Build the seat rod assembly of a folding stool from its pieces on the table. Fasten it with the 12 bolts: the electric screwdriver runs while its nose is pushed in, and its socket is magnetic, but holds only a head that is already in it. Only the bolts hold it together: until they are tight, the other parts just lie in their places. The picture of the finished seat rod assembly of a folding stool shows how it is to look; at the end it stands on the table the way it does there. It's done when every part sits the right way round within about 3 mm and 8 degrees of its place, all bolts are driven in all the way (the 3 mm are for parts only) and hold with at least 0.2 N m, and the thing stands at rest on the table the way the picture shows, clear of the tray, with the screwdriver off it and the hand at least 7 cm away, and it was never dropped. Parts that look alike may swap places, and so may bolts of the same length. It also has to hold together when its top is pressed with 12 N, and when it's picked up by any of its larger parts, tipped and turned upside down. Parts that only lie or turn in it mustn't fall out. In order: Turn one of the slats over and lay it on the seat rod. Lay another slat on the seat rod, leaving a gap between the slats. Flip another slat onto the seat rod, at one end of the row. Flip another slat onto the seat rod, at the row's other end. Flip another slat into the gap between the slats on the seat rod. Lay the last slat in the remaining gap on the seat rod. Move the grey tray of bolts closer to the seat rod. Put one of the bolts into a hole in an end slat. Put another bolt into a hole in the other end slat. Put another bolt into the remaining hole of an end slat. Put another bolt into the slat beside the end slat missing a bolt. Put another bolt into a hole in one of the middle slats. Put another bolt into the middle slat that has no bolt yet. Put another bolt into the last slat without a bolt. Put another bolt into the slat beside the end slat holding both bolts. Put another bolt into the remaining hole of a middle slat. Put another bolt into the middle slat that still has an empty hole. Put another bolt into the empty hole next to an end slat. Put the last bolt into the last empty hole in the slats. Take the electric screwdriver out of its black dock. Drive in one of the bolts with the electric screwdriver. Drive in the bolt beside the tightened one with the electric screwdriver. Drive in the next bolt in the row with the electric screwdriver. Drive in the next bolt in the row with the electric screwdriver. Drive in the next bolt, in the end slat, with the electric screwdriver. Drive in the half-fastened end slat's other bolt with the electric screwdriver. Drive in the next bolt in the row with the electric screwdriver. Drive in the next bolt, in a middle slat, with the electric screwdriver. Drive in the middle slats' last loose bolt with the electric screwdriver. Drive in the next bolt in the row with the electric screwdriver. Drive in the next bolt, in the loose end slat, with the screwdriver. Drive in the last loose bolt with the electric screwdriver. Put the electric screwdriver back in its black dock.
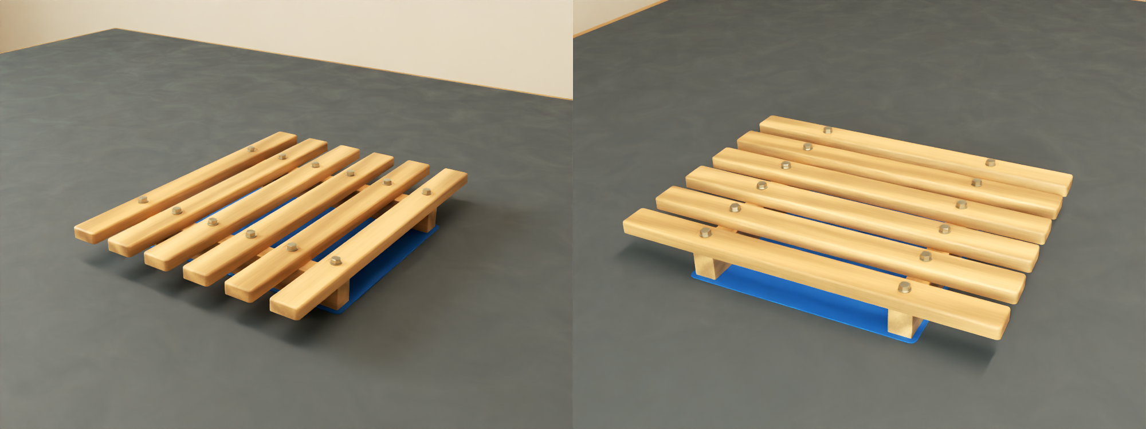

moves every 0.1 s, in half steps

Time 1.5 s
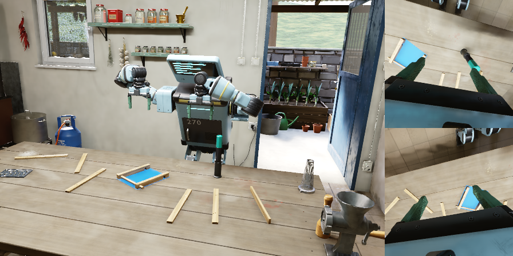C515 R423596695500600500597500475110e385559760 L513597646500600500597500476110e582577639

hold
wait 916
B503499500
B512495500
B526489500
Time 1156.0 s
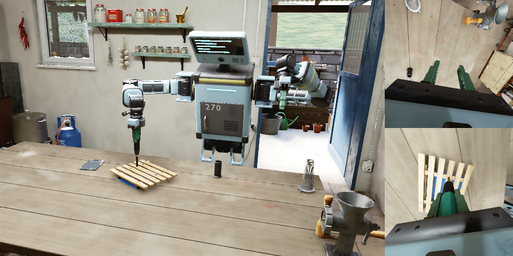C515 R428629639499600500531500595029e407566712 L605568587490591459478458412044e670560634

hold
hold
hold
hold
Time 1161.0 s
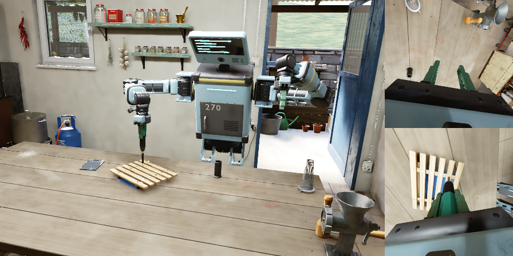C515 R435626646500600500531500595029e406566717 L605568587490591459478458412044e670560634

hold
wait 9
R500502500
R500504500
R500508500
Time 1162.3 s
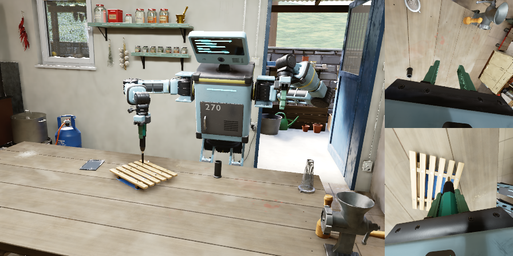C515 R435626646500600500531500595029e406566717 L605568587490591459478458412044e670560634

R500510500
R500512500
R500514500
R502514502
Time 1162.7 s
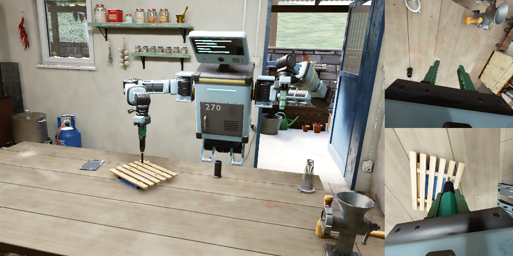C515 R434627646498600500531501595029e406566717 L605568587490591459478458412044e670560634

R504514501
hold
R500516498
hold
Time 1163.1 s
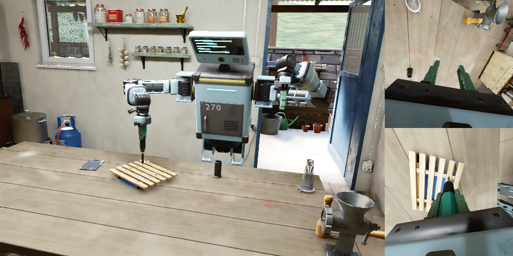C515 R435628646499600500531500595029e406566717 L605568587490591459478458412044e670560634

hold
hold
R500510498
hold
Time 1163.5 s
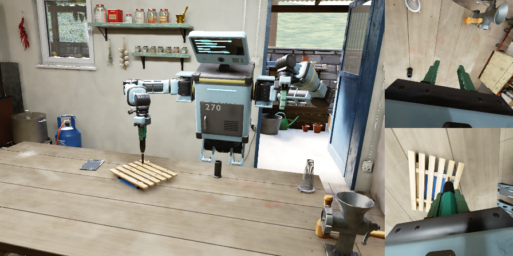C515 R435628646499600501531500595029e406566717 L605568587490591459478458412044e670560634

hold
hold
hold
hold
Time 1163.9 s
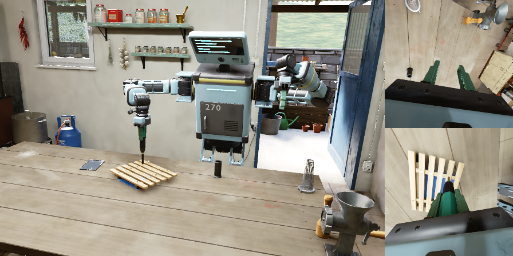C515 R435628646500600501531499595029e406566717 L605568587490591459478458412044e670560634

hold
R500508500
hold
hold
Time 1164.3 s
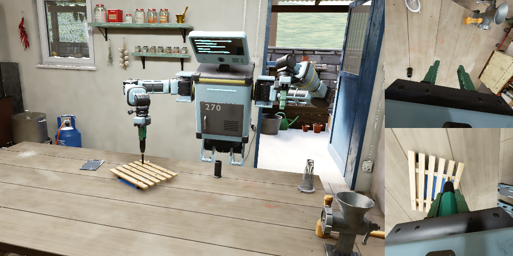C515 R435628646500600501531500595029e406566717 L605568587490591459478458412044e670560634

hold
R500508500
hold
R500508500
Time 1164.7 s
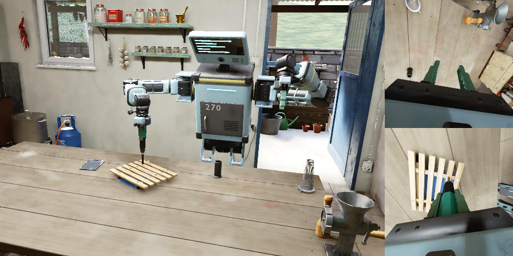C515 R435628646500600501531500595029e406566717 L605568587490591459478458412044e670560634

hold
R500510500
hold
hold
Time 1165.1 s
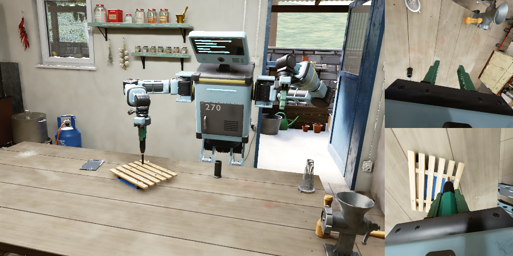C515 R435629646500600500531500595029e406567717 L605568587490591459478458412044e670560634

hold
hold
hold
hold
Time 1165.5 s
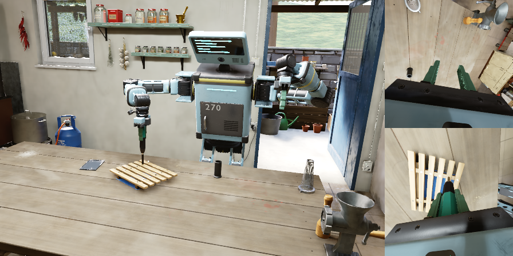C515 R435629646500600500531500595029e406567717 L605568587490591459478458412044e670560634

hold
R500508500
hold
R500510500
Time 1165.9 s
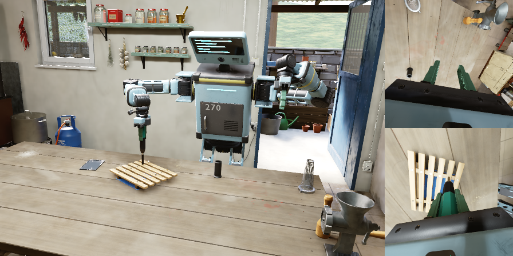C515 R435629646500600500531500595029e406567717 L605568587490591459478458412044e670560634

hold
hold
hold
hold
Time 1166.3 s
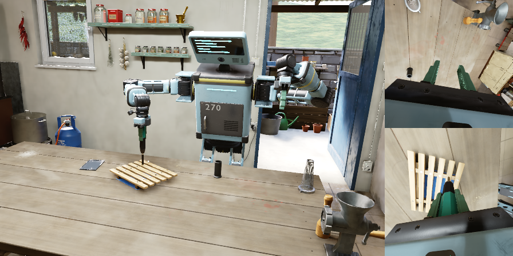C515 R435629646500600500531500595029e406567717 L605568587490591459478458412044e670560634

hold
hold
hold
hold
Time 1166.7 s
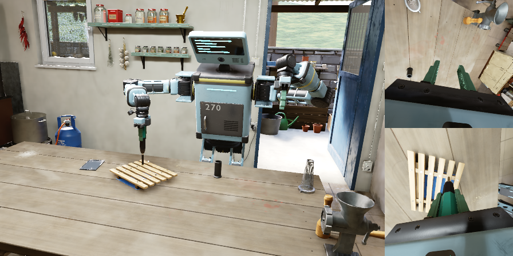C515 R435629646500600500531500595029e406567717 L605568587490591459478458412044e670560634

hold
hold
hold
hold
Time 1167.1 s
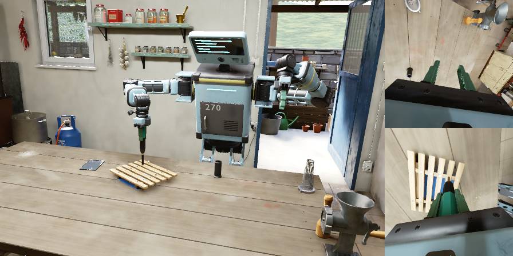C515 R435629646500600500531500595029e406567717 L605568587490591459478458412044e670560634

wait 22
R500500500
R500492500
R502484500
R504472501e500486502
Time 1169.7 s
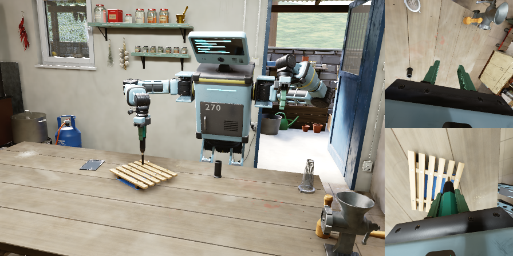C515 R435628646500600500531500595029e406566717 L605568587490591459478458412044e670560634

R512466510
R519474521
R527488530
R529496530
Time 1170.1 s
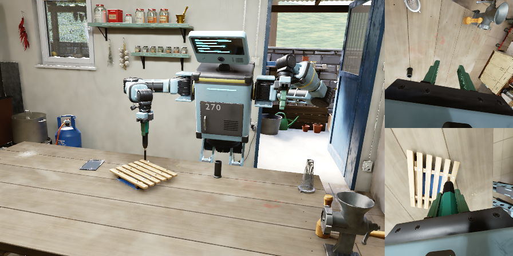C515 R439623650500600500531500595029e406564720 L605568587490591459478458412044e670560634

R520504523
R510508511
R503510504
R500508500
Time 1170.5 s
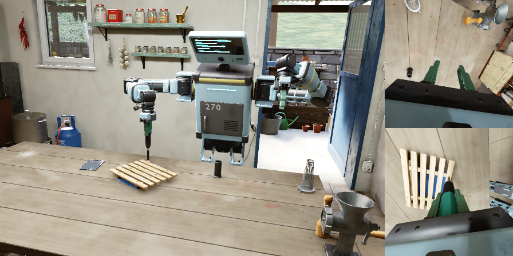C515 R441624653500600500531500595029e406565722 L605568587490591459478458412044e670560634

R500506500
R502504500
R502502500
R500502500
